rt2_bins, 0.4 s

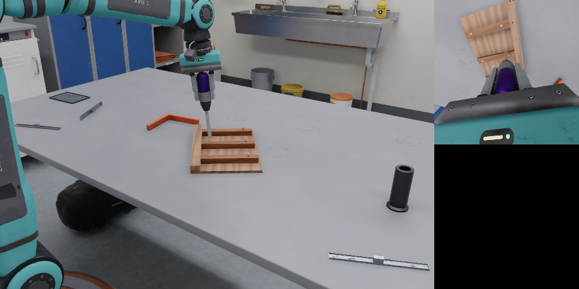R 618 109 180, 8 -6 -99, -84 53 -10, 35. Base. Camera 40 -858 526, 49 77 -41, 84 -54 -1

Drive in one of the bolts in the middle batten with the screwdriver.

0 137 134 126 134 136 128 198 128 128 128
